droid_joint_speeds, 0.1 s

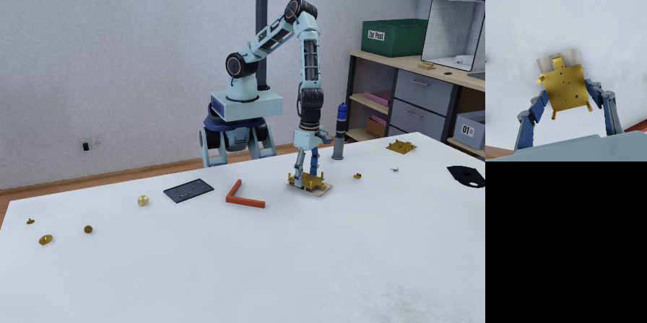R joints -29 49 -34 98 37 45 127, 547 41 37, 0 0 -100, 50 -87 0, 87. Torso joints 320. Base. Camera 1584 -582 663, -85 32 -43, 35 94 -1

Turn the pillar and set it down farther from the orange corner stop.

[0.01, 0.02, 0.01, -0.01, 0.01, -0.02, -0.01, 0.46, 0.000, 0.000, 0.000, 0.00]
